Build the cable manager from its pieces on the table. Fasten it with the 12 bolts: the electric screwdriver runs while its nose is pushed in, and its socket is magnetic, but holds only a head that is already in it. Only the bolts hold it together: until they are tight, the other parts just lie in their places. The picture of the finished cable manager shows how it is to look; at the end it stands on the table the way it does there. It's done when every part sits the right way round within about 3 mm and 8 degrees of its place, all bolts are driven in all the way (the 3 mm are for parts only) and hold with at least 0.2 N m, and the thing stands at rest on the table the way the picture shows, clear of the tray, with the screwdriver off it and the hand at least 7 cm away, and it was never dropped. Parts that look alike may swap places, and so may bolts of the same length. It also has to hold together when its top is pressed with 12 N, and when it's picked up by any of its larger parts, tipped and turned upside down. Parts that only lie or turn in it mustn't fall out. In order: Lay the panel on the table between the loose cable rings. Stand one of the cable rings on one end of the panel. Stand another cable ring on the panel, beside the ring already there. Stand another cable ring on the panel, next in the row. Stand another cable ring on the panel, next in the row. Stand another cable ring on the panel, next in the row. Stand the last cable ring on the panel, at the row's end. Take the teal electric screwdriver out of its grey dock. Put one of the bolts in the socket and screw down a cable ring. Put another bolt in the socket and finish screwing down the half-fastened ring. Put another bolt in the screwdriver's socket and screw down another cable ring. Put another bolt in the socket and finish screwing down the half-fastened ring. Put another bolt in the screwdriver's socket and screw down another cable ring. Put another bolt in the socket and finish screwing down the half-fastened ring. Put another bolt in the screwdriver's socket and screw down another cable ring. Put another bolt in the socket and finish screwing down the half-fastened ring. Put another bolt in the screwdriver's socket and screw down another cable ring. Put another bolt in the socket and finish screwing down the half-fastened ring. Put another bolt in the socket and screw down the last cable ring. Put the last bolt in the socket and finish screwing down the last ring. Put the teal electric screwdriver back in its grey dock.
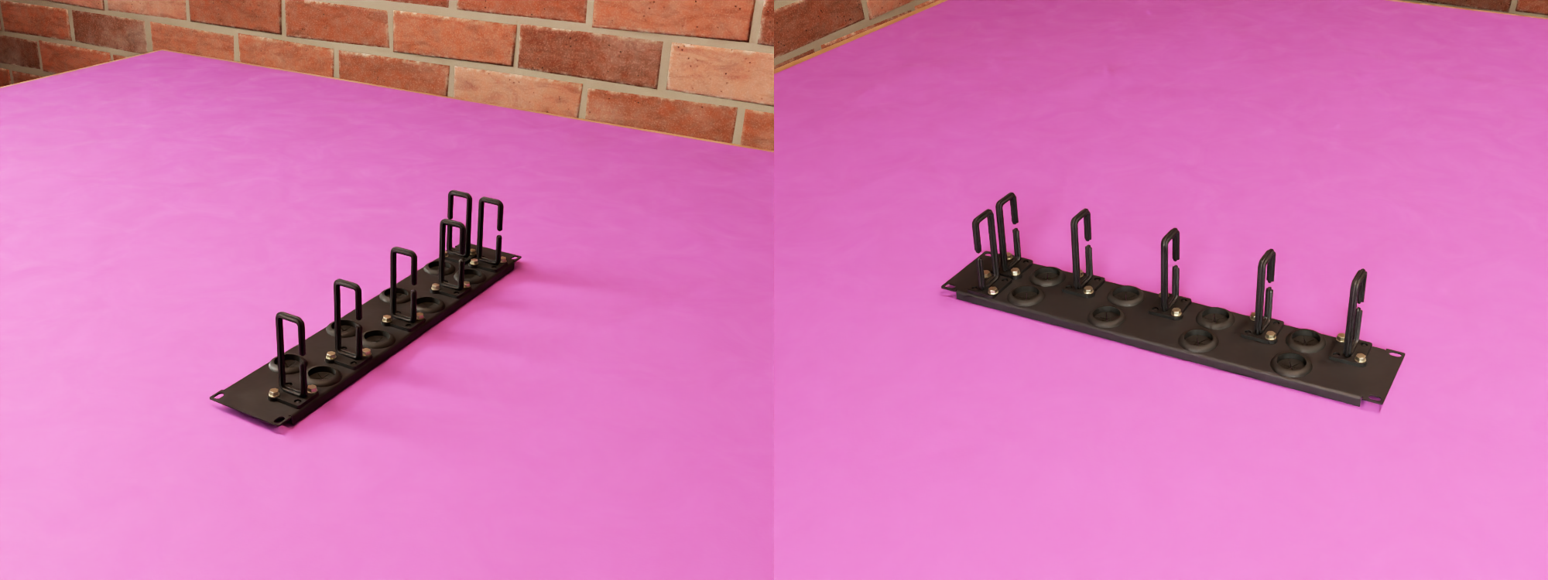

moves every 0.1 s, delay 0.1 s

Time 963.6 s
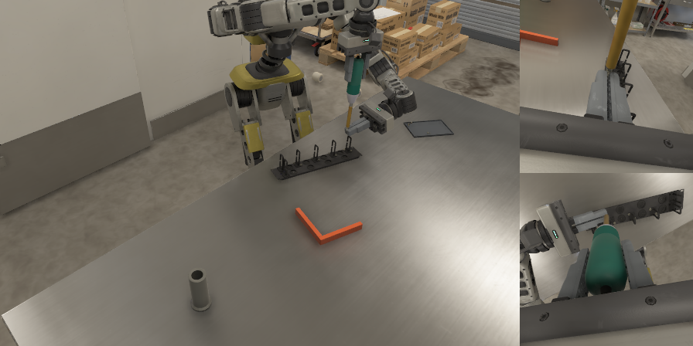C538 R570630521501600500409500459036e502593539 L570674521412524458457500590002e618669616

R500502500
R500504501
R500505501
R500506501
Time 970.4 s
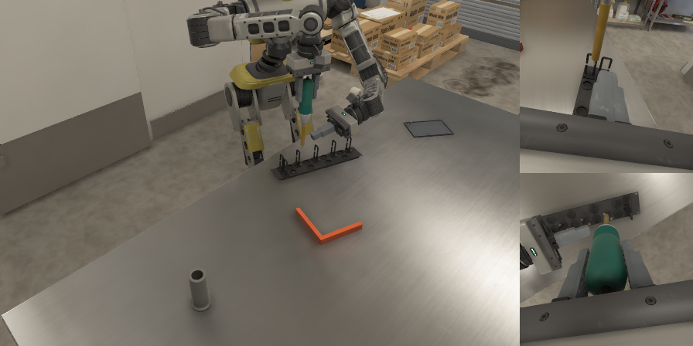C538 R534643514500600499409500459036e467599531 L542680522413529461459500591000e609673614

R477522497 L479520494501500497500
R489524498 L488518496
R496525500 L494513498
R498520500 L498509499
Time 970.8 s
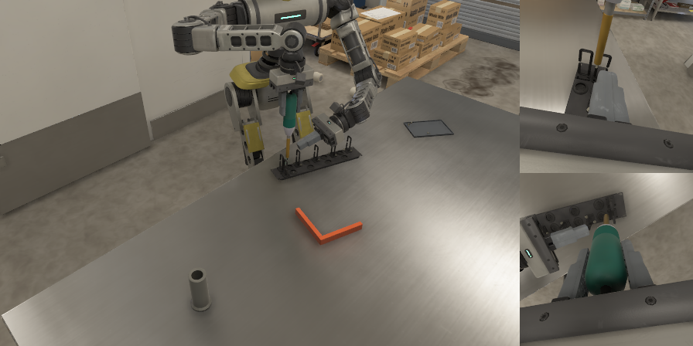C538 R525654513500600499409499459036e456604532 L534687520414534462459500591000e603674609

R499513500 L499508499
hold
R500501499
hold
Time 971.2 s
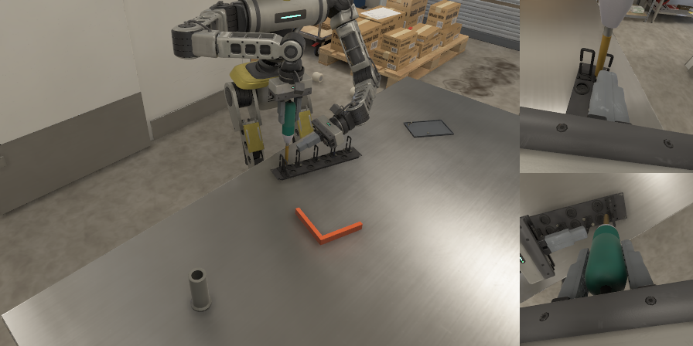C538 R525659513500600499409499459036e456607532 L534687519414532461459500591000e602674609

hold
R500499500
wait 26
R499500499
R499501498
R498502498
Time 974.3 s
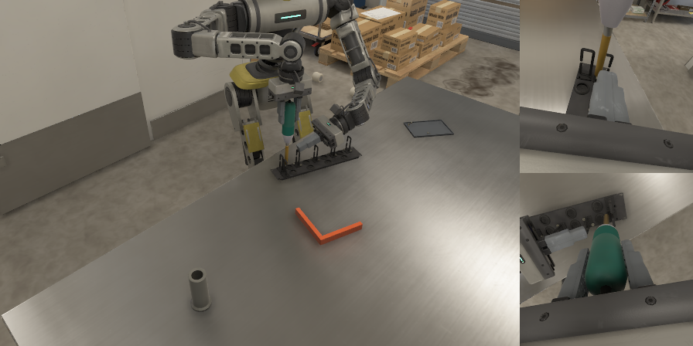C538 R525659513500600499409499459036e455607532 L534687519414532461459500591000e602674609

R498502498
R498503498
R498503498
R499502499
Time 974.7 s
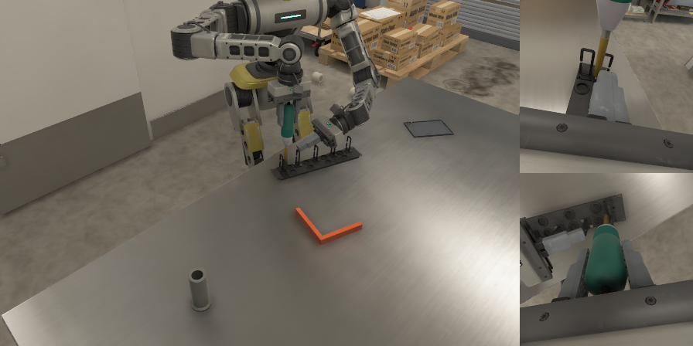C538 R524660512500600499409499459036e455608532 L534687519414532461459500591000e602674609

R499501500
R499501500
R499502499
R500502499
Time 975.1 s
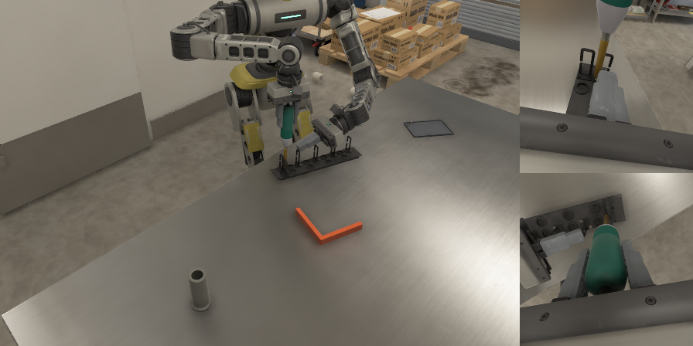C538 R524662512500600499409499459036e455608532 L534687519414532461459500591000e602674609

R500502499
hold
hold
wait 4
R500500500
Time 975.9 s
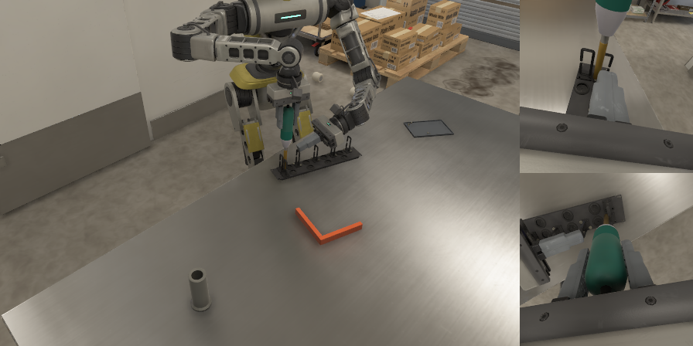C538 R524662512500600499409499459036e455609532 L534687519414532461459500591000e602674609

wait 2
R500502500
R500503500
R500504500
R500505499
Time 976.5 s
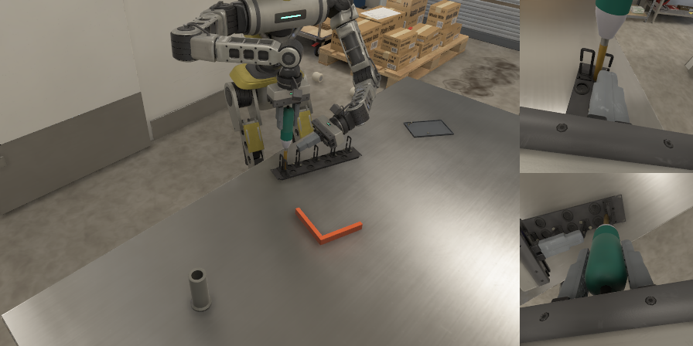C538 R524663512500600499409499459036e455609532 L534687519414532461459500591000e602674609

R500506499
R500506499
R500506499
hold
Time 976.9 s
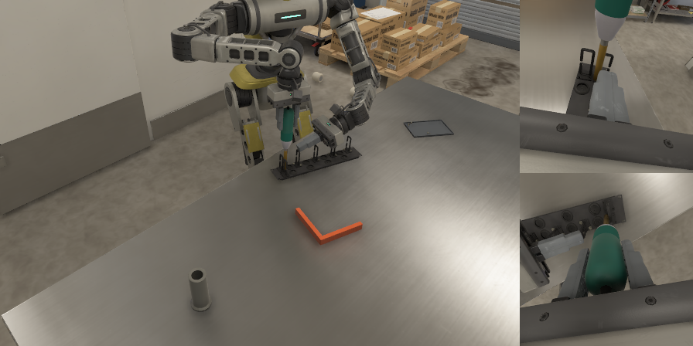C538 R524664512499600499409499459036e455610532 L534687519414532461459501591000e602674609

R499505499
hold
hold
hold
